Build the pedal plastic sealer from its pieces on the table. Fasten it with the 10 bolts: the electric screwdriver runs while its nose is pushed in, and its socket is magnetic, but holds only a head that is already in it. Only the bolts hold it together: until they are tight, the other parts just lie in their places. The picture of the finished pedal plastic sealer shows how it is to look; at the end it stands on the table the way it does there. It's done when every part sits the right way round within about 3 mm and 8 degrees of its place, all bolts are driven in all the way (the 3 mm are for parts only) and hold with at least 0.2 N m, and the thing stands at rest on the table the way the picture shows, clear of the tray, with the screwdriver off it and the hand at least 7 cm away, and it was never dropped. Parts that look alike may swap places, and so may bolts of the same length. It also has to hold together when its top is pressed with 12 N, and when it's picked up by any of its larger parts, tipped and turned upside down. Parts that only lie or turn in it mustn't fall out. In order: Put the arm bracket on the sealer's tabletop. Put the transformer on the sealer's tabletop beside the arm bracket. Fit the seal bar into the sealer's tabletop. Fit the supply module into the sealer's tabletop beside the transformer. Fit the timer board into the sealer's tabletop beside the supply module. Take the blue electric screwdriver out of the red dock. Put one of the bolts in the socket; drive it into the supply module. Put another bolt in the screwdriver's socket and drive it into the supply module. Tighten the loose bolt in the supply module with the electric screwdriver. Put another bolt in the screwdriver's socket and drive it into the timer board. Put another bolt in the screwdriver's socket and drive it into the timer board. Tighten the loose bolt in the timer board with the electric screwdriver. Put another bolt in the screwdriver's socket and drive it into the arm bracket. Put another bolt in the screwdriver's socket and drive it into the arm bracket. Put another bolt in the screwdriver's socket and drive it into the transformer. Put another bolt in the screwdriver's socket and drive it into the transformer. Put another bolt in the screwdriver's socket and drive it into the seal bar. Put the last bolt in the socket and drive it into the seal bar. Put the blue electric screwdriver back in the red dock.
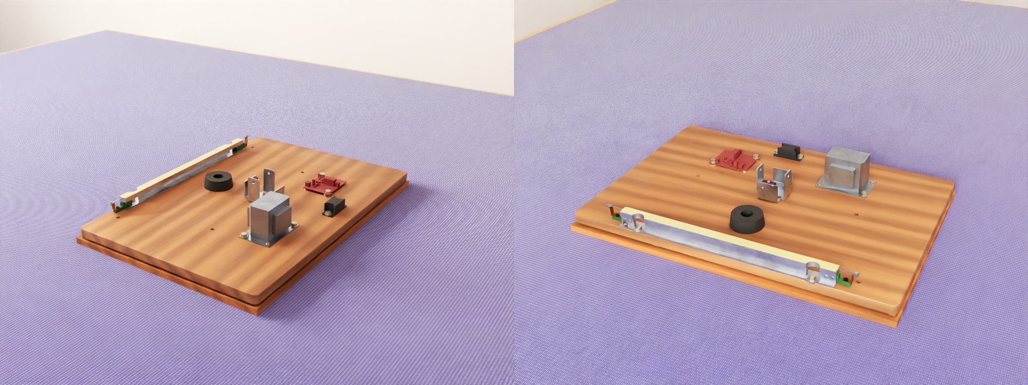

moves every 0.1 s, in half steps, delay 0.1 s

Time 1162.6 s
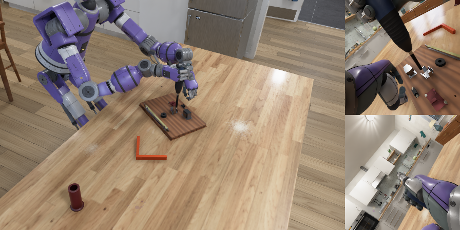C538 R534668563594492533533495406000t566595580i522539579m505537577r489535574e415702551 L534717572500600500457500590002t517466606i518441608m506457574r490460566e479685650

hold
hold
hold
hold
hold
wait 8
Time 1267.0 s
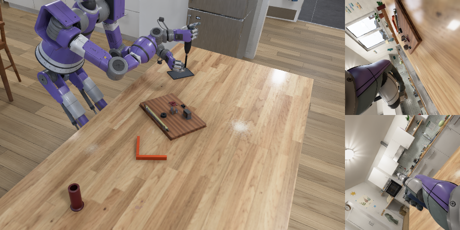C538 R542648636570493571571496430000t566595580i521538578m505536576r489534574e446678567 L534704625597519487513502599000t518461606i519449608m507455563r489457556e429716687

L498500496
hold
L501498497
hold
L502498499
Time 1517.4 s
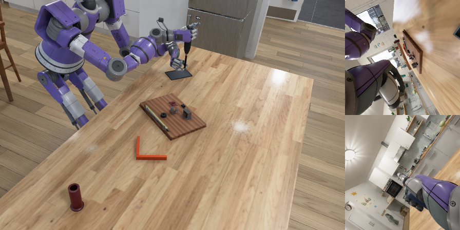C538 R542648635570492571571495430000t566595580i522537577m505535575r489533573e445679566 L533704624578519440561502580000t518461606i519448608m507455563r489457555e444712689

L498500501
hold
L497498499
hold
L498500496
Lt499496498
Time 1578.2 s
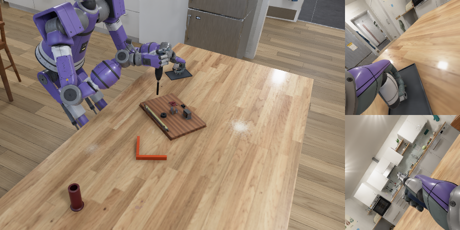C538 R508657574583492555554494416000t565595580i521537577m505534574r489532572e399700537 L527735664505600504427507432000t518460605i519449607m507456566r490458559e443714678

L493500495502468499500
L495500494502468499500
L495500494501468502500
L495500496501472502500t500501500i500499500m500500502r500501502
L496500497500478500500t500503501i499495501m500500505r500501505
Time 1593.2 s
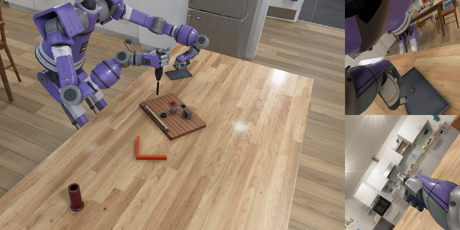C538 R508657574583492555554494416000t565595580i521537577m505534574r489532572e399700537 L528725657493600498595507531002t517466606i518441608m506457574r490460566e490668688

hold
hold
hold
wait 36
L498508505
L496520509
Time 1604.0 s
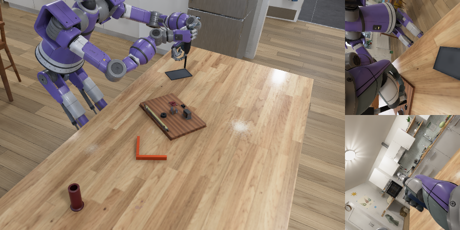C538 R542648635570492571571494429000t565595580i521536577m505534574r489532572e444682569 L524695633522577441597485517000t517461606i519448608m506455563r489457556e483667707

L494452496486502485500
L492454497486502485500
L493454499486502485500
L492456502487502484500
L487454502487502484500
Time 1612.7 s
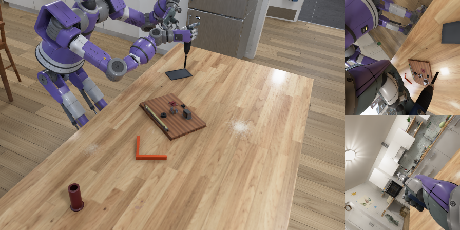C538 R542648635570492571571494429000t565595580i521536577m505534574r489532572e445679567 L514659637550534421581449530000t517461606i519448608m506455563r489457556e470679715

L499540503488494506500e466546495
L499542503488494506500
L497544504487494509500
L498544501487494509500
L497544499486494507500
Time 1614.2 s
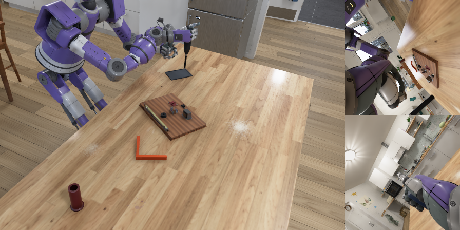C538 R542648635570492571570494429000t565595580i521536577m505534574r489532572e445679567 L515690624558513420581486557000t517461606i519448608m506455563r489457556e447708699

L508526451486494507500
L506524454486494507500
L508522458488494506500
L511520461492496506500
L516520460494498505500
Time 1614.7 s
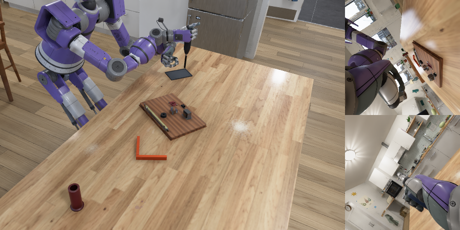C538 R542648635570492571570494429000t565595580i521536577m505534574r489532572e445679567 L518696613562508422578499562000t517461606i519448608m506455563r489457556e444712689

L520518460495498503500
L523512461
L526510460
L527508461
L526506467
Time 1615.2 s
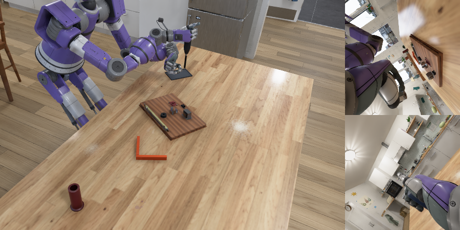C538 R542648635570492571570494429000t565595580i521536577m505534574r489532572e445679567 L524700602562506422578502563000t517461606i519448608m506455563r489457556e449711681

L520504474
L513504482
L506502490
hold
hold
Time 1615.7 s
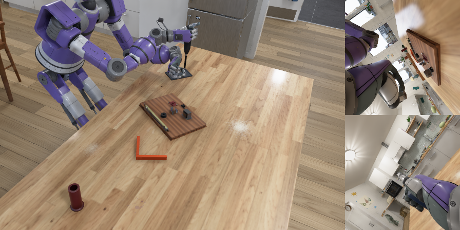C538 R542648635570492571571494429000t565595580i521536577m505534574r489532572e445679567 L528701597563506422578502563000t517460606i519448608m506455563r489457556e452710677

hold
L500500500
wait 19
Lt501496498
hold
hold
hold
hold
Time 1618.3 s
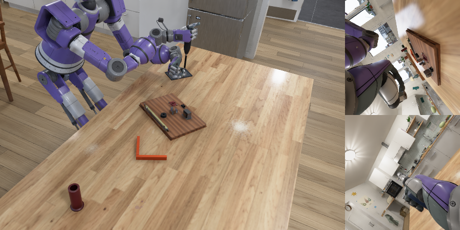C538 R542648635570492571571494429000t565595580i521536577m505534574r489532572e445679567 L528701597563506422578502563000t517461606i519448608m506455563r489457556e452710677

L495502507
L485508519501498502500
L474516533502498504500
L466522544505496504500
L469522549505496504500
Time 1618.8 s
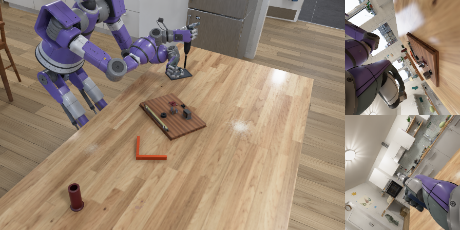C538 R542648635570492571571494429000t565595580i521536577m505534574r489532572e445679567 L523704603564509424577502564000t517461606i519448608m506455563r489457556e447712682

L482520548505498504500
L501516546505498504500
L521512545505498504500
L534510544505496504500
L540506543505496504500
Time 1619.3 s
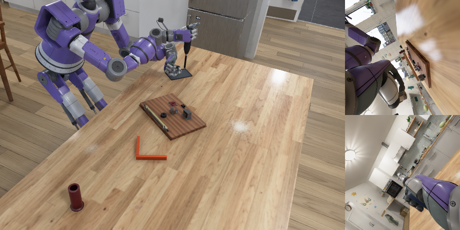C538 R542648635570492571571494429000t565595580i521536577m505534574r489532572e445679567 L525708615565515426575503566000t517461606i519448608m506455563r489457556e445711689

L537502537506496504500i501504497
L535496534506496504500
L525492523
L513488512
L503488505
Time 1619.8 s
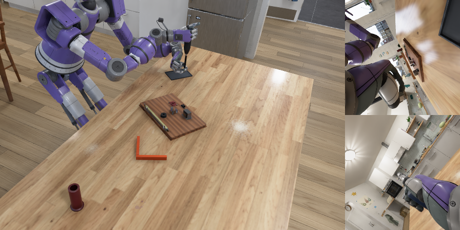C538 R542648635570492571571494429000t565595580i521536577m505534574r489532572e445679567 L532707622567519428573502568000t518461606i519448608m506455563r489457556e451708692

L500488500
L500492500
hold
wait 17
L500498500
L501496502501500502500
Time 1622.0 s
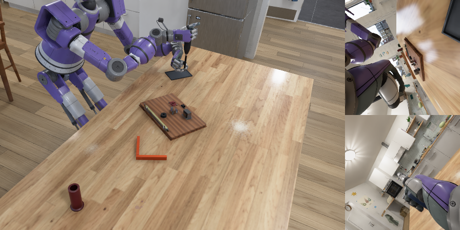C538 R542648635570492571571494429000t565595580i521536577m505534574r489532572e445679567 L533705623567519428573502568000t518461606i519448608m506455563r489457556e451708692

hold
L500494500
L500494500
hold
L499498503
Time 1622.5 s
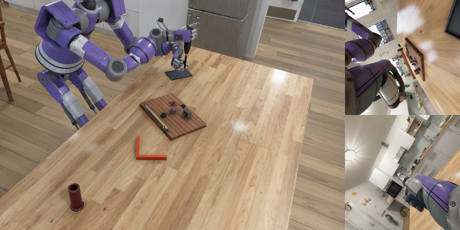C538 R542648635570492571571494429000t565595580i521536577m505534574r489532572e445679567 L533704623567520428573502568000t518461606i519448608m506455563r489457556e452708693

hold
L497500504
L496500502
hold
L499498498
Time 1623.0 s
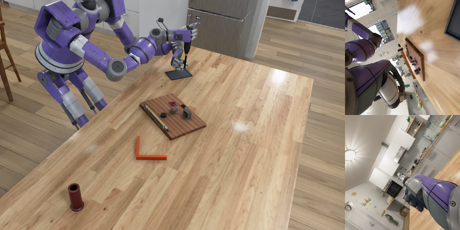C538 R542648635570492571571494429000t565595580i521536577m505534574r489532572e445679567 L532704623567520428573502568000t518461606i519448608m506455563r489457556e451708693

L499498498
hold
hold
L499498498
L501498497
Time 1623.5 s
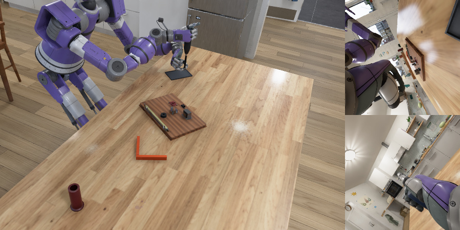C538 R542648635570492571571494429000t565595580i521536577m505534574r489532572e445679567 L532704623567520428573502568000t518461606i519448608m506455563r489457556e451708693

L501498497
hold
L502500499
hold
hold
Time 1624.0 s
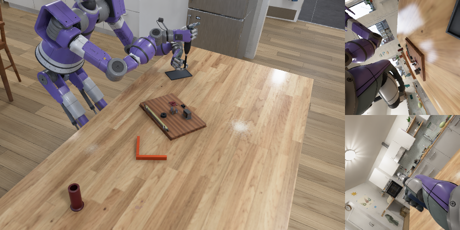C538 R542648635570492571571494429000t565595580i521536577m505534574r489532572e445679567 L533704623567520428573502568000t518461606i519448607m506455563r489457556e452708693

L501500502
hold
hold
L499498503
hold
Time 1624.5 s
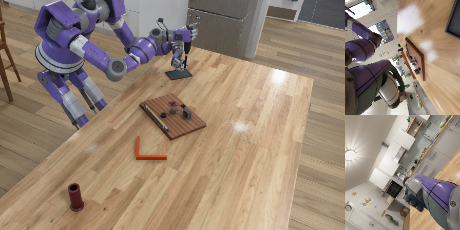C538 R542648635570492571571494429000t565595580i521536577m505534574r489532572e445679567 L533704623567520428573502568000t518461606i519448607m506455563r489457556e452708693

Lt499496497
L497500499
hold
L497498499i501504498
L499498498
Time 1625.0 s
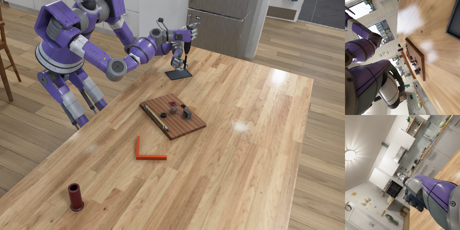C538 R542648635570492571571494429000t565595580i521536577m505534574r489532572e445679567 L532704623567520428573502568000t518461606i519449607m506455563r489457556e451708693

L502498499
hold
hold
hold
hold
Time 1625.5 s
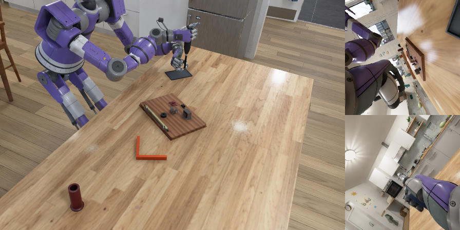C538 R542648635570492571571494429000t565595580i521536577m505534574r489532572e445679567 L532704623567520428573502568000t517461606i520449608m506455563r489457556e452708693

hold
Lt500495497
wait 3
L500502500t501494497
L498504501i500505497
L498504501
hold
hold
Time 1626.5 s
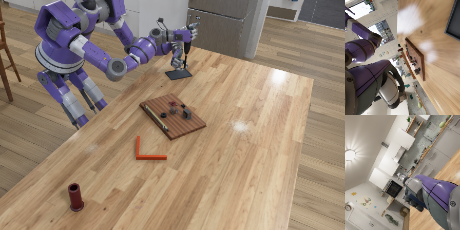C538 R542648635570492571571494429000t565595580i521536577m505534574r489532572e445679567 L532704623567520428573502568000t517461606i519449608m506455563r489457556e451708693

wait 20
Lt501494496
hold
L497498499
L497496499
hold
hold
L501502502
L499504503
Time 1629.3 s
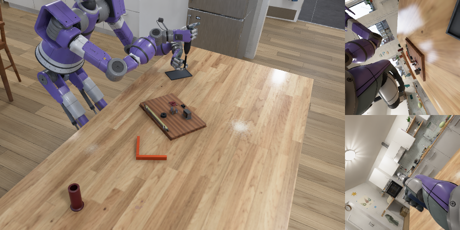C538 R542648635570492571571494429000t565595580i521536577m505534574r489532572e445679567 L532704623567520428573502568000t517461606i519449608m506455563r489457556e451708693

L499502503
hold
L500496500
L500496500
hold
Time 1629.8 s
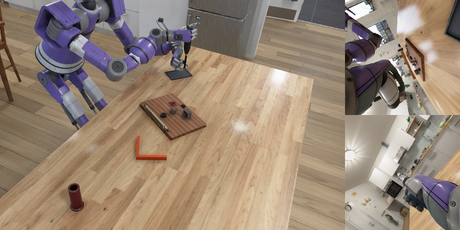C538 R542648635570492571571494429000t565595580i521536577m505534574r489532572e445679567 L532704623567520428573502568000t518461606i519449608m506455563r489457556e451708693

hold
L499500498
L498502496
hold
hold
L500498500
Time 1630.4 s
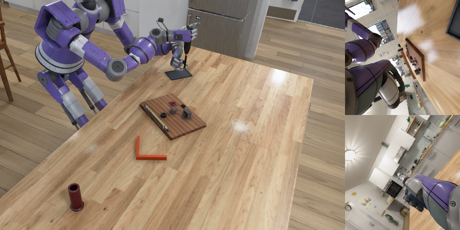C538 R542648635570492571571494429000t565595580i521536577m505534574r489532572e445679567 L532704623567520428573502568000t518461606i519449608m506455563r489457556e451708693

L500496500
hold
hold
L500502500
L503504501
hold
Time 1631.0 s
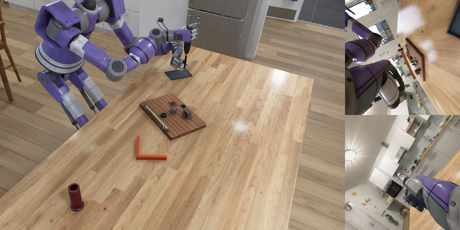C538 R542648635570492571571494429000t565595580i521536577m505534574r489532572e445679567 L532704623567520428573502568000t518461606i519449608m506455563r489457556e451708693

L500500500
hold
L500496500
L500496500
hold
hold
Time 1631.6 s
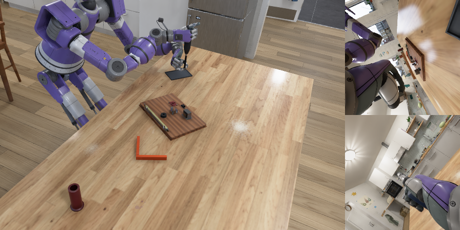C538 R542648635570492571571494429000t565595580i521536577m505534574r489532572e445679567 L532704623567520428573502568000t518461606i519449608m506455563r489457556e451708693

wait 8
Li501505498
L498502501
L496504502t500493496
hold
hold
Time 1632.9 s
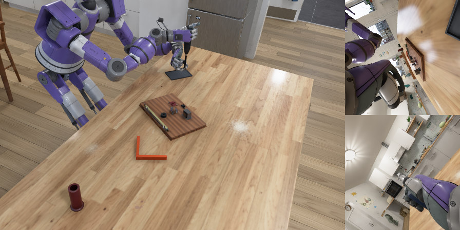C538 R542648635570492571571494429000t565595580i521536577m505534574r489532572e445679567 L532704623567520428573502568000t517461606i519449608m506455563r489457556e451708693

L500500500i501505497
Lt501494496
hold
hold
hold
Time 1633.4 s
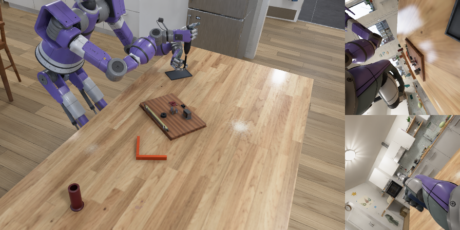C538 R542648635570492571571494429000t565595580i521536577m505534574r489532572e445679567 L532704623567520428573502568000t517460606i520448608m506455563r489457556e451708693

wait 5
Lt502494497
hold
hold
hold
hold
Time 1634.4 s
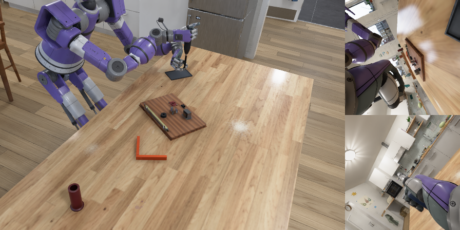C538 R542648635570492571571494429000t565595580i521536577m505534574r489532572e445679567 L532704623567520428573502568000t517460606i520448609m506455563r489457556e451708693

hold
Li501506496
hold
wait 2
L500500500500498500500t501495497
L501500497500492500500
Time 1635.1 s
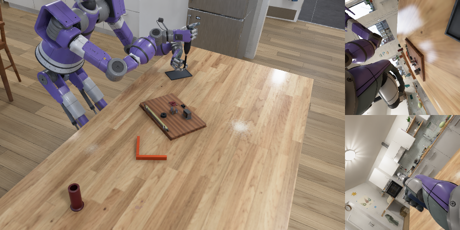C538 R542648635570492571571494429000t565595580i521536577m505534574r489532572e445679567 L532704623567520428573502569000t517460606i520448608m506455563r489457556e451708693

L500500496500486500500
L500498496
hold
L502498499
L503500501
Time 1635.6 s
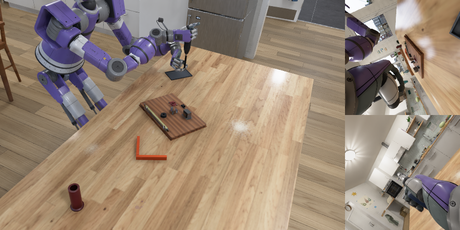C538 R542648635570492571571494429000t565595580i521536577m505534574r489532572e445679567 L532704622571520433568502573000t517460606i520448608m506455563r489457556e449709693

hold
L501500502t502495497
L499500503
L499500503
L497500504
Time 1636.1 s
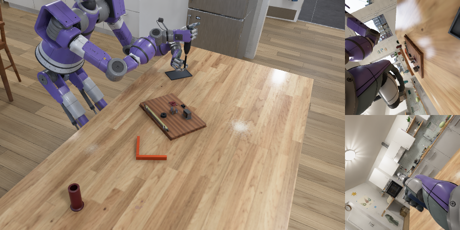C538 R542648635570492571571494429000t565595580i521536577m505534574r489532572e445679567 L533704623571520433568502573000t518460606i520448608m506455563r489457556e449709693

hold
hold
L497498499
L496498497i500506496
L496500497
L498500496
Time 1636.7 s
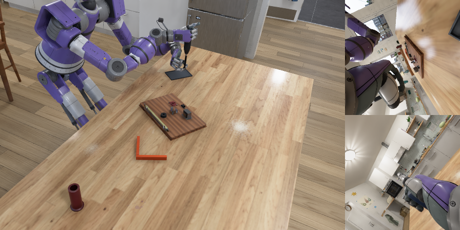C538 R542648635570492571571494429000t565595580i521536577m505534574r489532572e445679567 L532704623571520433568502573000t518461606i519449608m506455563r489457556e448709693

hold
L501498497
hold
L504500498
hold
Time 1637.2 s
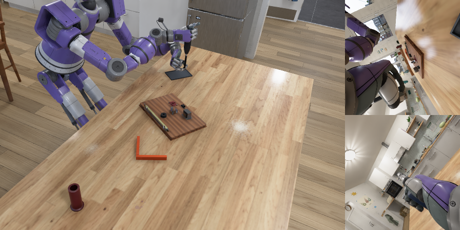C538 R542648635570492571571494429000t565595580i521536577m505534574r489532572e445679566 L532704622571520433568502573000t518461606i519449608m506455563r489457556e449709693

L503498501t501494498
hold
L502498504
hold
hold
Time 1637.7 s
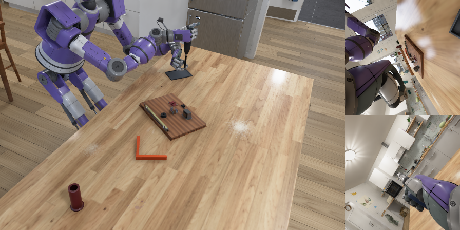C538 R542648635570492571571494429000t565595580i521536577m505534574r489532572e445679567 L533704623571520433568502573000t519461607i519449608m506455563r489457556e449709693

L499500503
L498498501
L497498499
hold
Lt499495496
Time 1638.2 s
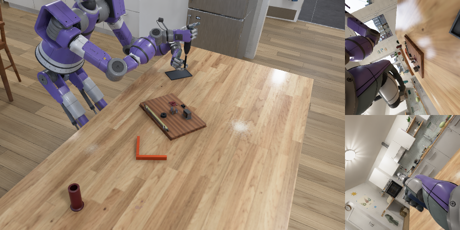C538 R542648635570492571571494429000t565595580i521536577m505534574r489532572e445679567 L533704623571520433568502573000t519461607i519449608m506455563r489457556e449709693

hold
hold
hold
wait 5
L500502500i501505497
L499504498
